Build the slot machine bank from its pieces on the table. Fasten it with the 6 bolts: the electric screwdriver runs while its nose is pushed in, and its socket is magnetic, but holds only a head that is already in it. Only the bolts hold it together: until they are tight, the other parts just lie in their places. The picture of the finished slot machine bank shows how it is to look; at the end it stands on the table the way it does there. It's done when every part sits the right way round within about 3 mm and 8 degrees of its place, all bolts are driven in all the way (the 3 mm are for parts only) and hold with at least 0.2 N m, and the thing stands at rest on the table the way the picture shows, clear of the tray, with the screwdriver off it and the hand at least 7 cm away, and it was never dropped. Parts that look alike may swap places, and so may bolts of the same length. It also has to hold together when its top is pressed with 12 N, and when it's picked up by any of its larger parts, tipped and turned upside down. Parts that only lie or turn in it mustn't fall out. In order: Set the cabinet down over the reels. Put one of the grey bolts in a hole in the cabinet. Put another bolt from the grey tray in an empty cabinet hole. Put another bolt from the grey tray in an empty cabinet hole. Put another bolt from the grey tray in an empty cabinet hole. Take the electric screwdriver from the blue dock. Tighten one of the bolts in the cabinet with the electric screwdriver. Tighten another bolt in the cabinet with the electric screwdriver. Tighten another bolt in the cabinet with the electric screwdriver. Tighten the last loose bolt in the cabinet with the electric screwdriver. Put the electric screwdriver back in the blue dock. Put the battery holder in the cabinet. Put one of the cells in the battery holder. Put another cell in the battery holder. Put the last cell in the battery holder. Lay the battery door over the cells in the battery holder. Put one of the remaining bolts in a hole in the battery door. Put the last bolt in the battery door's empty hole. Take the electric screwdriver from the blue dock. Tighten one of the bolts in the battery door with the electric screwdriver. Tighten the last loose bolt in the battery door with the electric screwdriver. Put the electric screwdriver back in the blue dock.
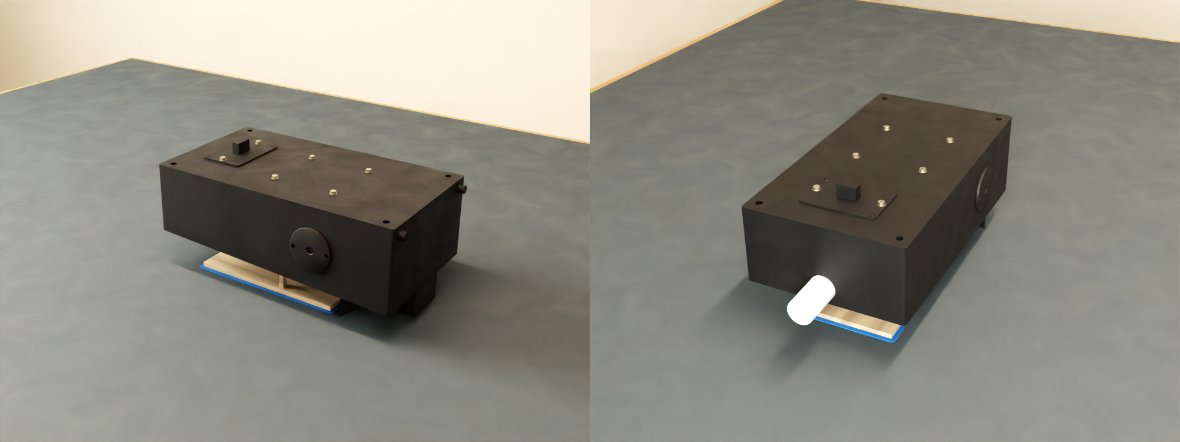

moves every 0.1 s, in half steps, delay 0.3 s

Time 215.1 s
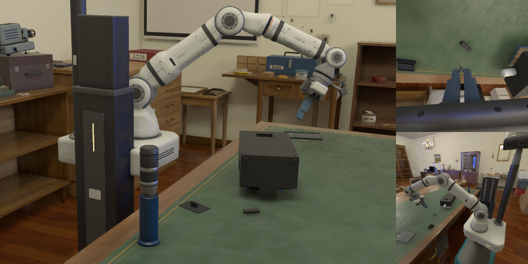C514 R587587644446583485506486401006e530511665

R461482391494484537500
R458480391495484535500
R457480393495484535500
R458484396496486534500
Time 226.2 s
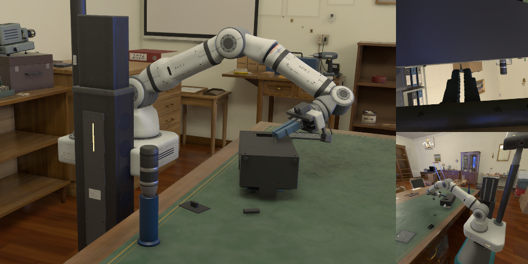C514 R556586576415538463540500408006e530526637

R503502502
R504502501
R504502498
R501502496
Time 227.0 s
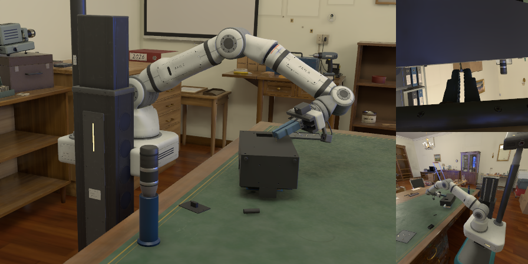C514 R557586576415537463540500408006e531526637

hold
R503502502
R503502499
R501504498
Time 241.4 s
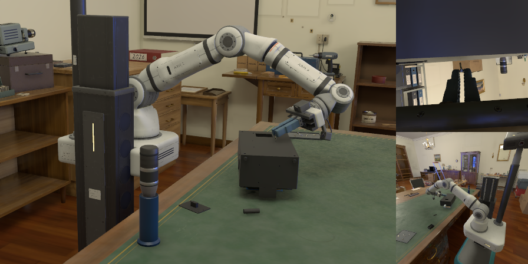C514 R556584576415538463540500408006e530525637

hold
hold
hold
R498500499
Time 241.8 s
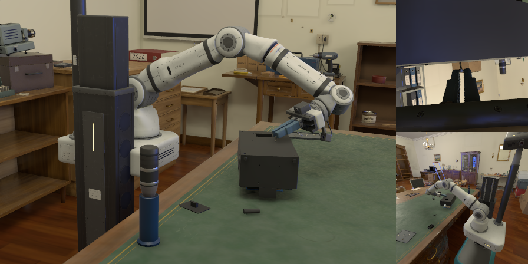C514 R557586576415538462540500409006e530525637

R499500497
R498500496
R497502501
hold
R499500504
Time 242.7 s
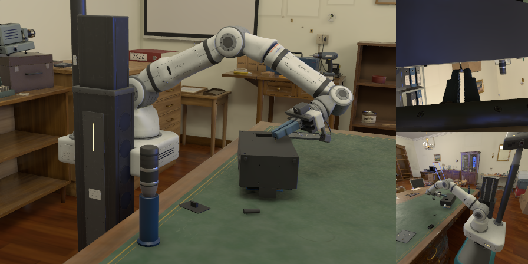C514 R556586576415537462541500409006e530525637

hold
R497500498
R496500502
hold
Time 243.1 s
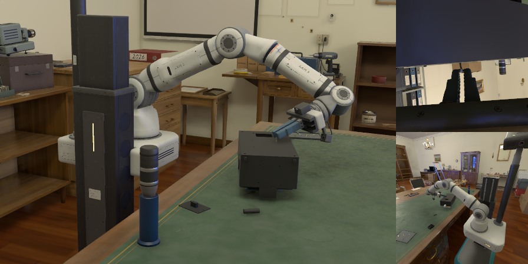C514 R557586575415538463540500409006e531526637

R499500504
hold
R502502501
R504502498
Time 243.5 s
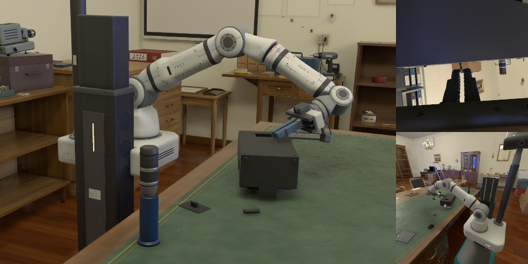C514 R556586576415537462541500409006e530525637

R502504497
hold
hold
R499500502
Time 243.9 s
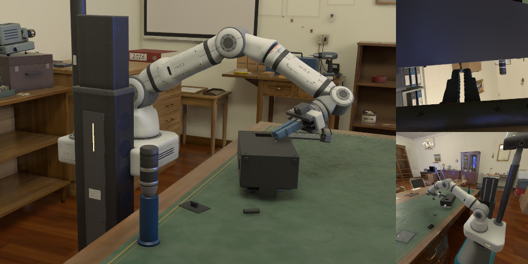C514 R557586576415537463540500409006e531526637

hold
hold
R502502501
hold
R502502501
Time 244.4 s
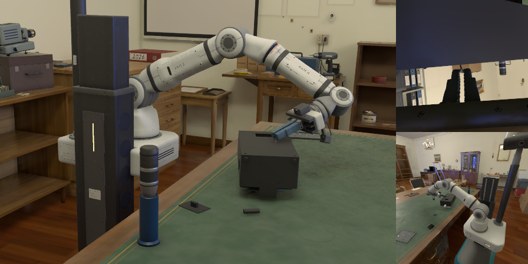C514 R556587576415538462541500409006e531526637

R502502501
hold
hold
hold
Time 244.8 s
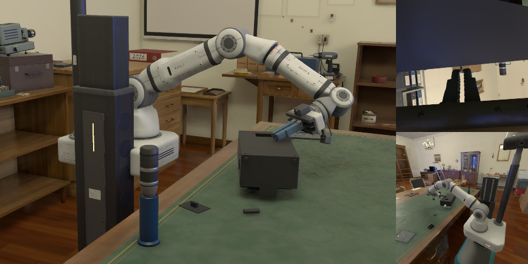C514 R557587576415537462540500409006e531526637

R500500500
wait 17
R500500500500500500514
R500500500500500500509
hold
hold
hold
hold
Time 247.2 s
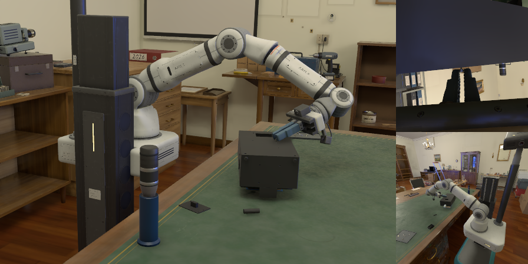C514 R557587576415538463540500409007e531526637

hold
hold
hold
hold
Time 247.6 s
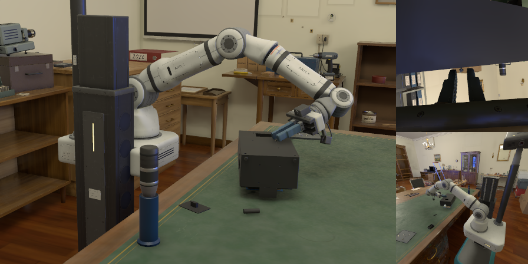C514 R557587576415538463540500409015e531526637

hold
hold
hold
hold
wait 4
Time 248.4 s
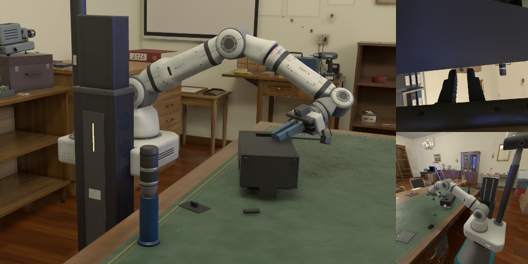C514 R557587576415538462540500409015e531526637

hold
hold
hold
hold
hold
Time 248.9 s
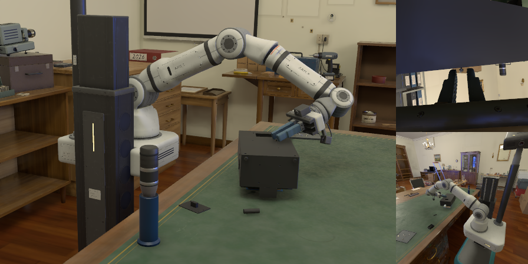C514 R557587576415538462540500409015e531526637

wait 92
R500498500
R501486506
R504472515
R511470541503500499500
R518476568504498498500
R525486590507494493500
R529498600512490489505
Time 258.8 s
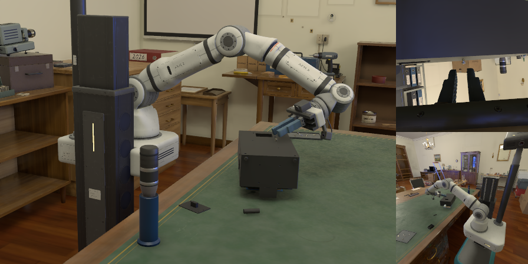C514 R557584578415538463540500409015e530525638

R529506602519486486500
R531508604523484484503
R530506598525484481500
R529506592526484479500
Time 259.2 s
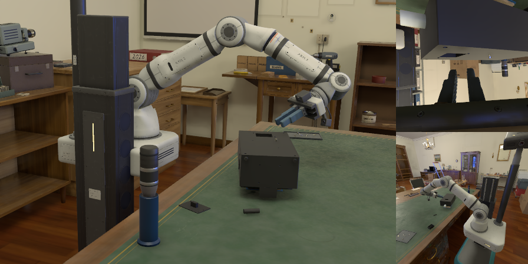C514 R563582597420545461546504411017e530518648

R528508590526482479500
R530510591526482479500
R531510592526482479500
R533508593526482479503
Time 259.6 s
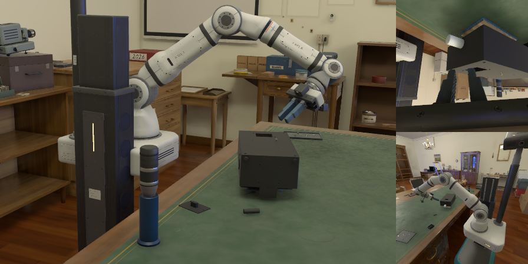C514 R571583620435565461560512421018e526507662

R533508593525482481500
R533508593525482481504
R530512594526482479500
R530514594526482479500
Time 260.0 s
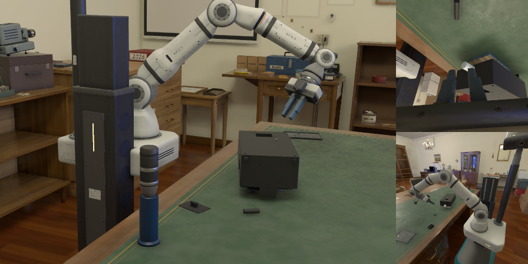C514 R578585638449579465571515431019e523502668

R529514595526482479500
R530514598526482479500
R530514598526482479505
R531516596526482479503
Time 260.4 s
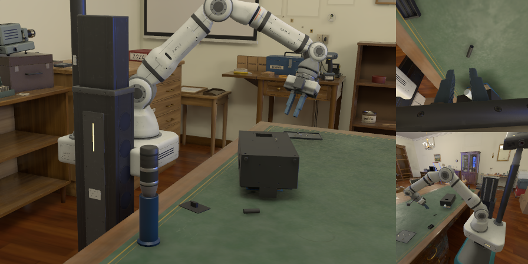C514 R585588658466591475582515444022e519498675

R529518595525482481500
R529522595525482481500
R529526595525482481500
R529532595525482481500
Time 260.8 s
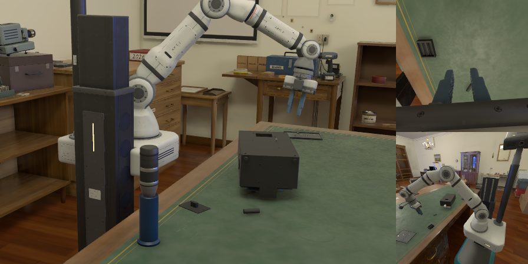C514 R593591681485598491591510460025e516496682

R529544592520486485500
R529558585515490489505
R522564566510494492500
R511564541506496495500
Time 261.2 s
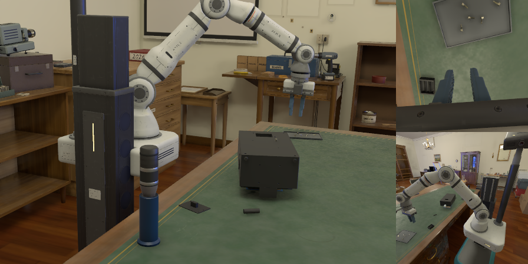C514 R599598701498600506596503473025e518498687

R504552522
R502536508501500498497
R501518503
R500506500
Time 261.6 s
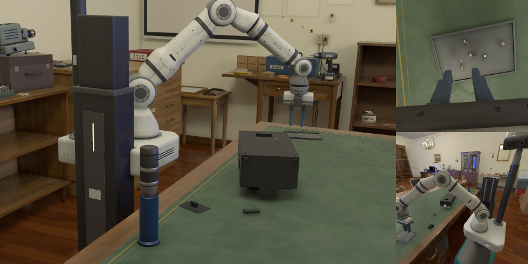C514 R603610711502599510597500476030e522502691

hold
hold
hold
hold
hold
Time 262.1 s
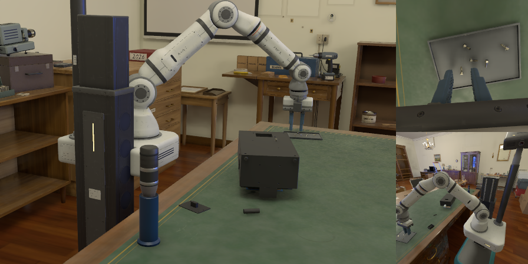C514 R603613712503599510597500476027e524504691

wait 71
R498500499500500500495
R499504494
R498506489500500500487
R498508489
R500510490
R498514492
R496514495
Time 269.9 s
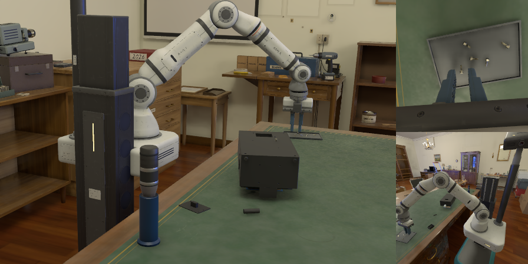C514 R603614711503599510597500476014e524504691

R497512498
R498512499499498502503
R500510500
R500506500500500500497
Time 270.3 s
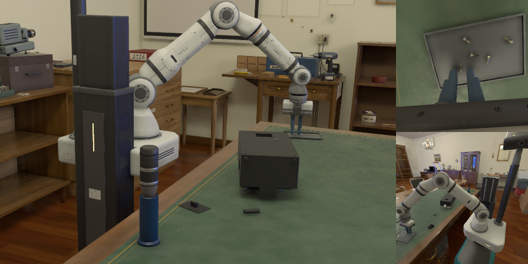C514 R602617709503599510597500476014e525505690

R500502500
hold
R500500500500500500488
hold
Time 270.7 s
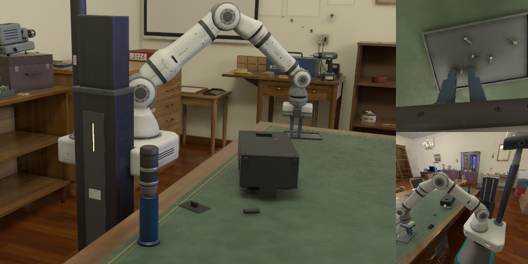C514 R602619709502599510597500477016e526506690

hold
hold
hold
hold
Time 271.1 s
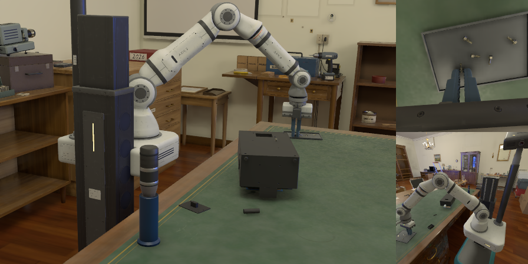C514 R602619709502599510597500477006e526506690

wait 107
R498492499
R499478494
R494464474
R487456445497500501500
R480452420494500501500
R474452407489498502500
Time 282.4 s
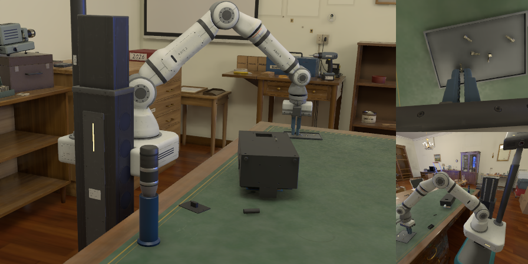C514 R602615707502599510597500477006e524504689

R471456400481498504500
R470462395475498505500
R470466392471498504500
R469466389468496505500
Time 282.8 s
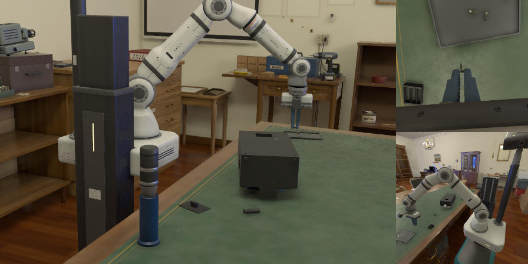C514 R596605688501600503597500478006e517496682

R470468392465496505500
R470470392465496505500
R472470393466498503500
R472466393468498505500
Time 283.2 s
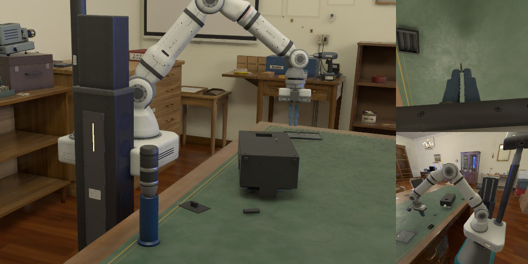C514 R589599668498599484598499480006e512492678

R472466393468496505500
R474466393465496505500
R478466390465498505500
R478466390466496503500
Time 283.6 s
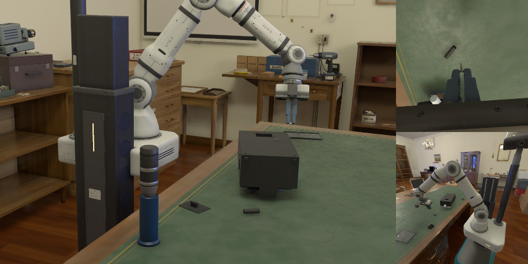C514 R582592646495592462598498482006e507489674

R474464390466496503500
R470460392466496503500
R470460392466496503500
R468464391466496503500
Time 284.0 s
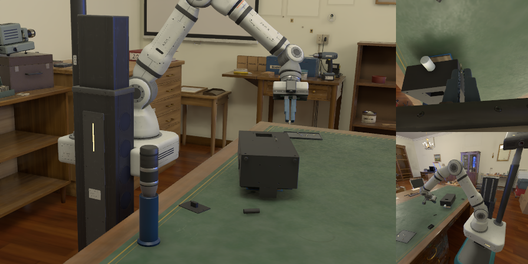C514 R576585623493580441599498485006e504487670

R468466391466498503500
R470468392465498505500
R473472394468496505500
R474476397471496504500
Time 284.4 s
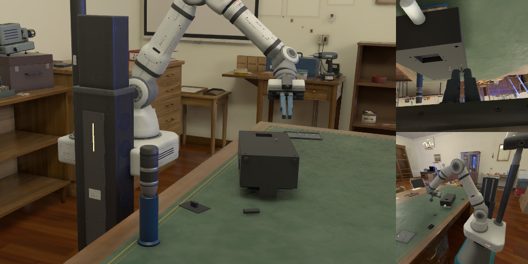C514 R569577600492564423599498488006e500486665

R474488400476498503500
R473502401480498501500
R478524412486498503500
R482544432492498502500
